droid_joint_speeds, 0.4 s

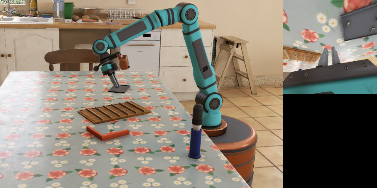R joints 20 16 98 23 86 -147, 713 -145 821, -16 48 -86, -87 -48 -11, 12. Base. Camera 1954 1412 1395, -65 -70 -30, -74 67 3

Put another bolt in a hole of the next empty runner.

[0.17, 0.12, -0.07, 0.01, 0.43, -0.30, 0.89, 0.000, 0.000, 0.000]
